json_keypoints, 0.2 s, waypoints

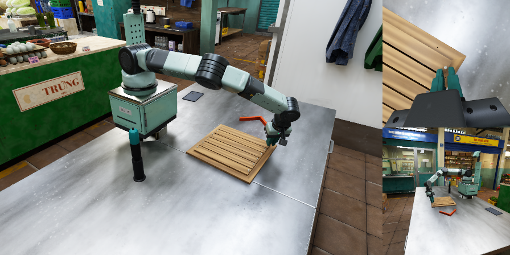R 575 179 55, -19 30 -93, 80 60 3, 11. Camera 711 -725 649, -45 72 -53, 84 54 2
{"arm": {"points": [598.2, 142.8, 167.3, 562.9, 170.2, 54.9, 587.6, 188.7, 55.8]}}

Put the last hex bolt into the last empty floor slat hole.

{"arm": {"points": [580.5, 158.2, 188.7, 546.5, 177.0, 73.7, 574.2, 199.8, 74.8]}}
